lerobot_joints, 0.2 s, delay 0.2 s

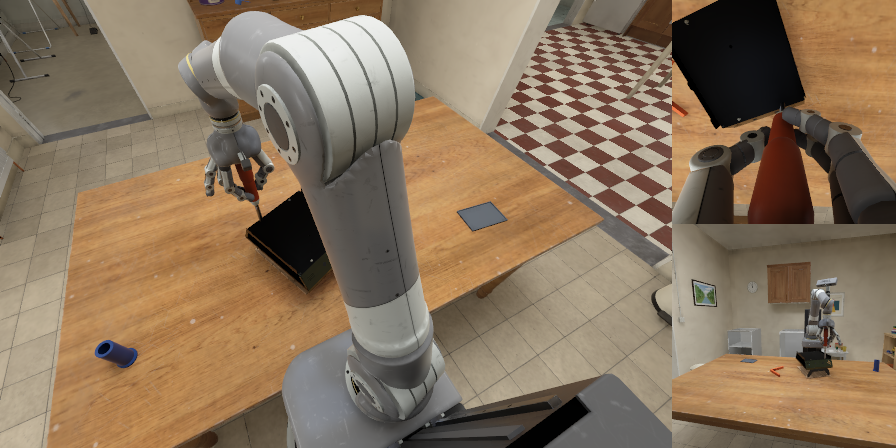R joints -16 16 -5 96 -21 80 -103, 575 108 270, 1 1 -100, -1 100 1, 17, tips 0 -24 175, 30 6 177, 0 17 177, -30 95 176. Torso joints 673. Base. Camera 8 125 776, 56 -26 -79, -42 -91 0
{"j1.pos": -15.8, "j2.pos": 16.3, "j3.pos": -4.9, "j4.pos": 96.1, "j5.pos": -20.8, "j6.pos": 79.6, "j7.pos": -103.0, "grip.pos": 11, "thumb_x.pos": 0.0, "thumb_y.pos": -24.0, "thumb_z.pos": 175.0, "index_x.pos": 30.3, "index_y.pos": 6.3, "index_z.pos": 177.2, "middle_x.pos": 0.0, "middle_y.pos": 16.7, "middle_z.pos": 177.4, "ring_x.pos": -30.3, "ring_y.pos": 94.8, "ring_z.pos": 176.2, "t1.pos": 673.4, "forward.pos": 0.0, "left.pos": 0.0, "turn_left.pos": 0.0}

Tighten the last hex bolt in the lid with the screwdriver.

{"j1.pos": -15.7, "j2.pos": 16.8, "j3.pos": -4.9, "j4.pos": 96.2, "j5.pos": -20.5, "j6.pos": 79.0, "j7.pos": -102.9, "grip.pos": 2, "thumb_x.pos": 0.0, "thumb_y.pos": 1.0, "thumb_z.pos": 164.3, "index_x.pos": 30.3, "index_y.pos": -6.4, "index_z.pos": 171.3, "middle_x.pos": 0.0, "middle_y.pos": -9.2, "middle_z.pos": 164.6, "ring_x.pos": -30.3, "ring_y.pos": 95.3, "ring_z.pos": 176.0, "t1.pos": 673.2, "forward.pos": 0.0, "left.pos": 0.0, "turn_left.pos": 0.0}
